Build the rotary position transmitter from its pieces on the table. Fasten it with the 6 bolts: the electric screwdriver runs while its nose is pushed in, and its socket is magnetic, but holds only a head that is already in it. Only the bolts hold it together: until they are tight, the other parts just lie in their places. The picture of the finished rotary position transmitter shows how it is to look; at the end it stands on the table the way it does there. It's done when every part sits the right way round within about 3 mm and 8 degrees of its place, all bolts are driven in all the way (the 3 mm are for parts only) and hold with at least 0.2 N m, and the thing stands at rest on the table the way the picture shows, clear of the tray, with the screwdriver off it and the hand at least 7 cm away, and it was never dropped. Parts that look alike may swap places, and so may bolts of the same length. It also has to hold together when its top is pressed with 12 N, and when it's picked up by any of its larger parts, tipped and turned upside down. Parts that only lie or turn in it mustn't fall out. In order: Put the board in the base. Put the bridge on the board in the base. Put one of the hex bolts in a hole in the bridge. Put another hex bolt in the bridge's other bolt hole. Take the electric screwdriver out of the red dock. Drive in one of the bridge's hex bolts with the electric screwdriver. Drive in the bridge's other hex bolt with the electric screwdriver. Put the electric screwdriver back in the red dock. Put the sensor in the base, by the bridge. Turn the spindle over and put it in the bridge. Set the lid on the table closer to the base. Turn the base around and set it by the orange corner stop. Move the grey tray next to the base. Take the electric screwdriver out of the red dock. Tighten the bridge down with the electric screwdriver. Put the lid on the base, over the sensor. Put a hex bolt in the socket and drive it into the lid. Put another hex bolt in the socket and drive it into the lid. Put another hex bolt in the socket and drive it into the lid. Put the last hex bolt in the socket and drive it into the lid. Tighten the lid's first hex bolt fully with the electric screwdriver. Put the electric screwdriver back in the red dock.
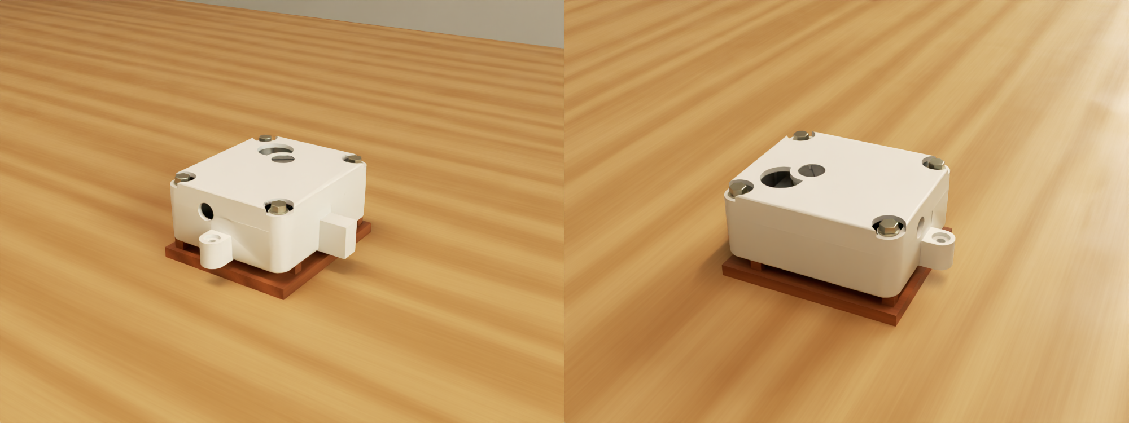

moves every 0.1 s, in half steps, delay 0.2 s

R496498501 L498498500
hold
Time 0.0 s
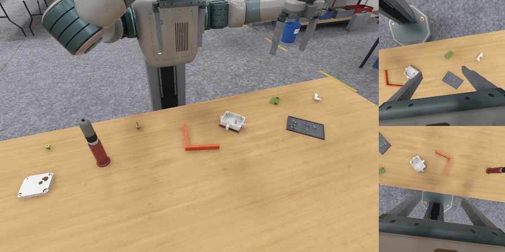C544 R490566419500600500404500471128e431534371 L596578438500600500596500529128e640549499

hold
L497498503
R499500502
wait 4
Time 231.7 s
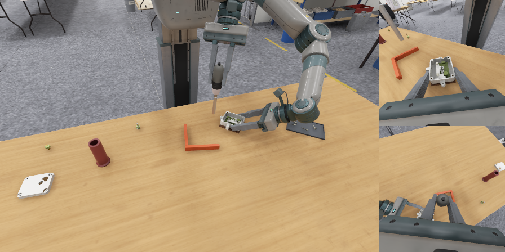C544 R522584388485587453405500530033e461503380 L547640403429557542551500586074e622569449

R594530532500492500500
R578538527500494500500
R558546519
R536548512
R518546506500498498500
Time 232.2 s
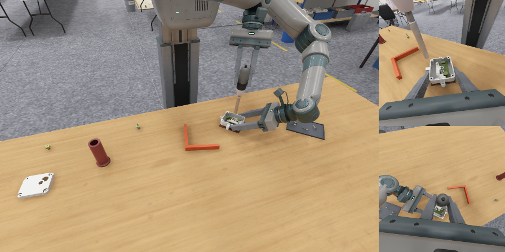C544 R544590395488587452403499523033e483508386 L547640403429557542551500586074e622569449

R504538501
R498526500
R497514503
R499504502
hold
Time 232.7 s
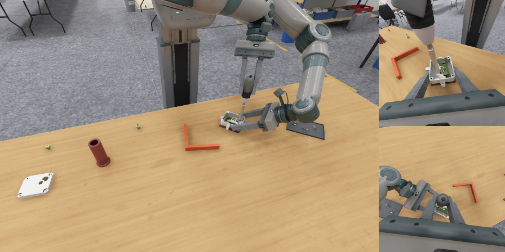C544 R549600396489587451402500522033e488515387 L547640403429557542551500586074e622569449

hold
hold
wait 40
R494498499500502500500
R493500497
hold
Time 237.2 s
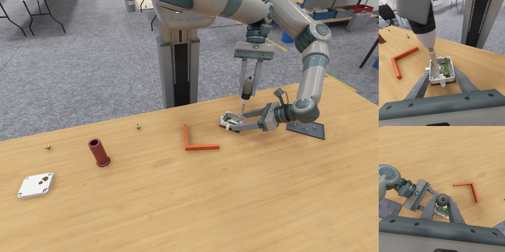C544 R550601396489587451402500522033e488516387 L547640403429557542551500586074e622569449

hold
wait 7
R497500503501502498500
R497506503
R497512503
R496514501
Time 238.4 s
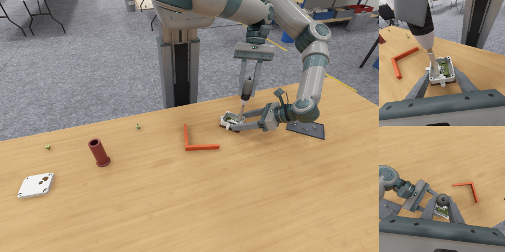C544 R549601396489587452403500523033e487516387 L547640403429557541551500586074e622569449

R498514500
R496516501
R496510501
R497508503
hold
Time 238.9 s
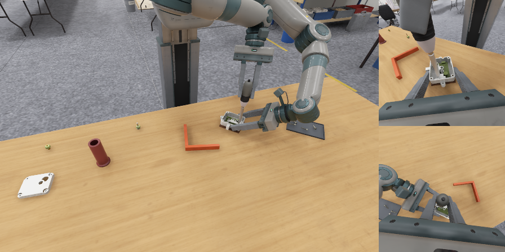C544 R549603396489587452403501523033e487518387 L547640403429557541551500586074e622569449

hold
R499510506
hold
R505512503
R498510500
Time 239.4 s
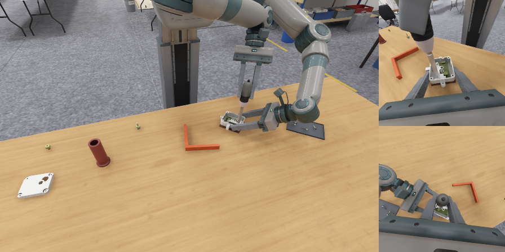C544 R548603395488586451403499523033e488518387 L547640403429557541551500586074e622569449

hold
R497510507
hold
hold
hold
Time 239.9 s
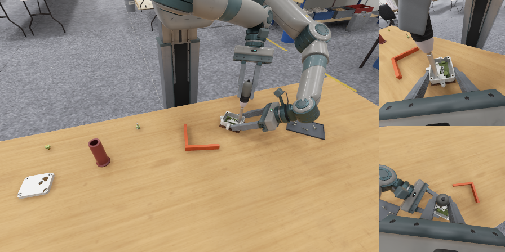C544 R549604395488586451403500523033e488518387 L547640403429557541551500586074e622569449

hold
hold
R499506502
R499508502
hold
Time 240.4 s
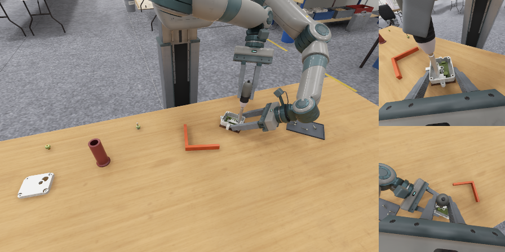C544 R549604396488587452403500523033e488518387 L547640403429557541551500586074e622569449

R499508502
R500508500
hold
R500508500
R499508502
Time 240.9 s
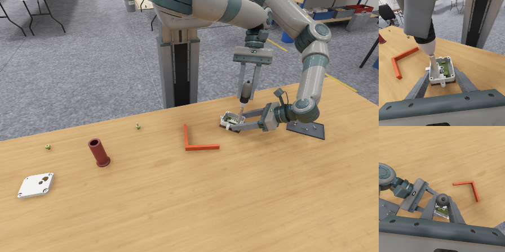C544 R549605396488587452403500523033e488518387 L547640403429557541551500586074e622569449

R499510502
hold
hold
hold
hold
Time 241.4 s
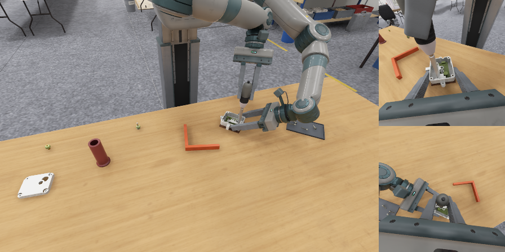C544 R549605396488587452403500523033e488519387 L547640403429557541551500586074e622569449

hold
hold
R498510500
hold
hold
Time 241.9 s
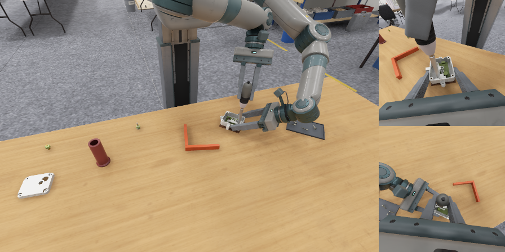C544 R549605396488587452403500523033e488519387 L547640403429557541551500586074e622569449

hold
hold
hold
R499510502
hold
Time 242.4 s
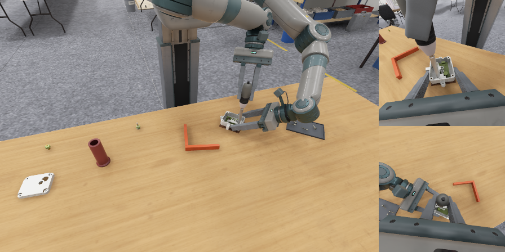C544 R549605396488587452403500523033e488519387 L547640403429557541551500586074e622569449

hold
hold
hold
hold
hold
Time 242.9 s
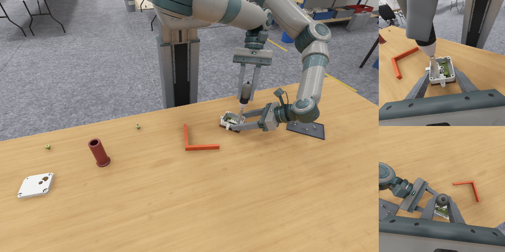C544 R549606396488587452403500523033e488519387 L547640403429557541551500586074e622569449

R500508500
hold
hold
hold
hold
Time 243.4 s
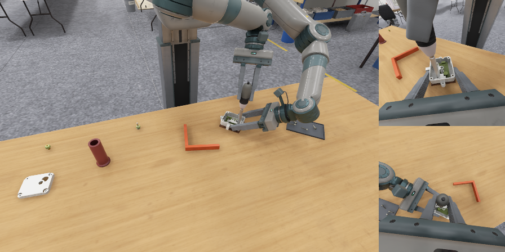C544 R549606396488587452403499523033e488519387 L547640403429557541551500586074e622569449

Re500494500
hold
hold
R499508502
R499510502
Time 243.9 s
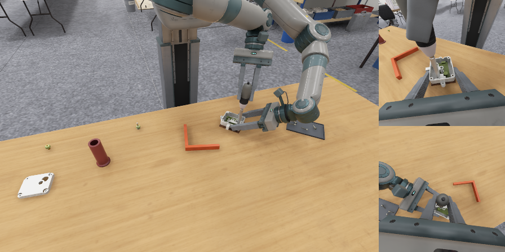C544 R549606396488587452403499523033e488518387 L547640403429557542551500586074e621569449

hold
hold
hold
hold
R498508500
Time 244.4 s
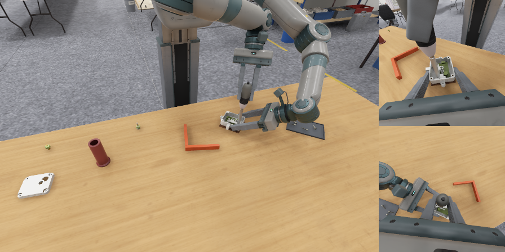C544 R549606396488587452403500523033e489518388 L547640403429557542551500586074e621569449

hold
hold
hold
hold
hold
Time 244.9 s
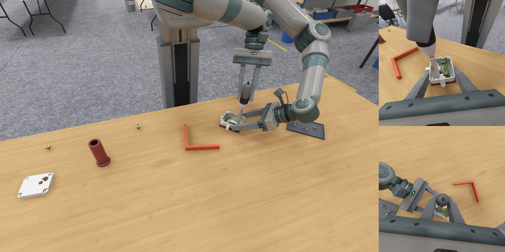C544 R549606396488587451403500523033e489518388 L547640403429557542551500586074e622569449

hold
hold
R500496500
R498476500
R491462504
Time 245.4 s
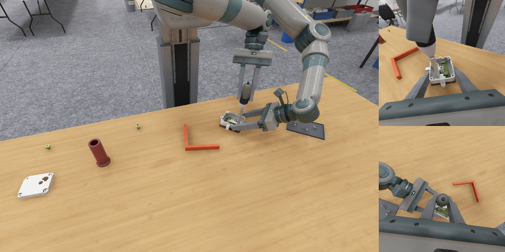C544 R549606396488587452403500523033e488518387 L547640403429557542551500586074e622569449

R477458514
R464464523501498498500
R455478527
R457494526
R464504521
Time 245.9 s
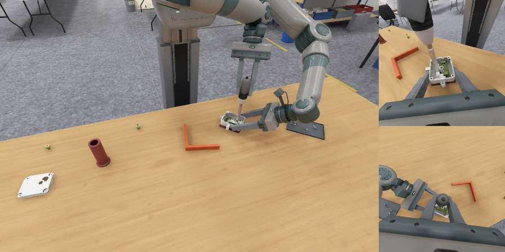C544 R546600397490587452403501523032e485513386 L547640403429557542551500586074e622569449

R475506514
R486504509
hold
hold
hold
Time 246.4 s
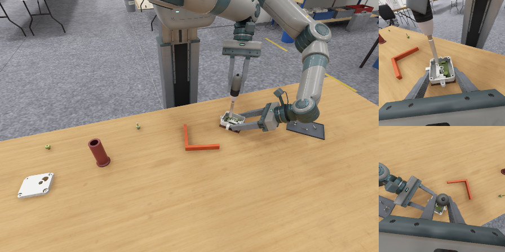C544 R540601401490588453403501522032e482513385 L547640403429557542551500586074e622569449

hold
hold
hold
hold
hold
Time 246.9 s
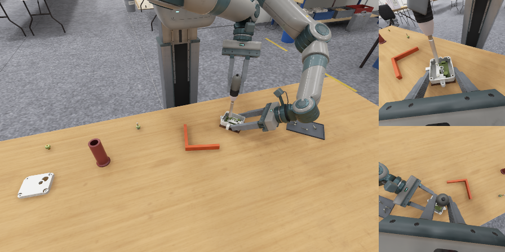C544 R539601401490588453403501522032e482514385 L547640403429557542551500586074e622569449

hold
hold
hold
hold
hold
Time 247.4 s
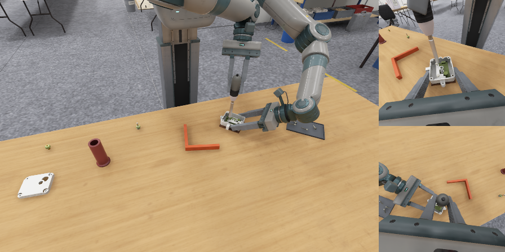C544 R539601401490588453403501522032e482514385 L547640403429557541551500586074e622569449

hold
hold
hold
hold
hold
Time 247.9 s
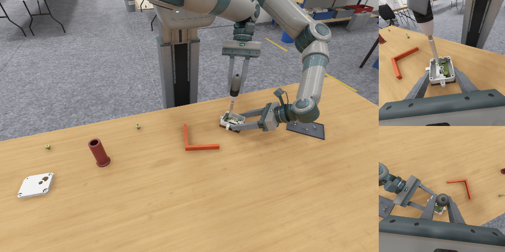C544 R539601401490588453403501522032e483514385 L547640403429557541551500586074e622569449

hold
hold
hold
hold
hold
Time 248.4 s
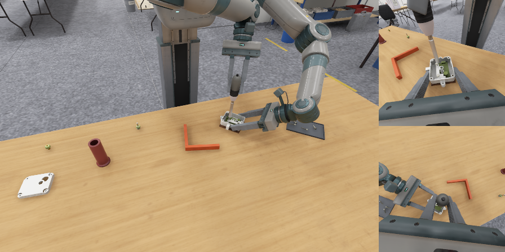C544 R539601401490588453403501522032e483514385 L547640403429557541551500586074e622569449

hold
hold
hold
hold
hold
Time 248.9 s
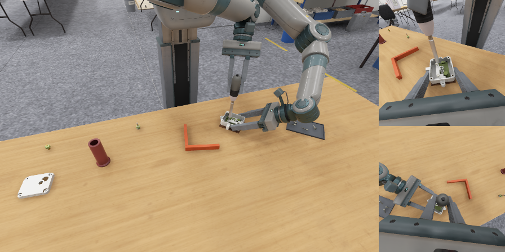C544 R539601401490588453403501522032e482514385 L547640403429557541551500586074e622569449

hold
hold
hold
hold
hold
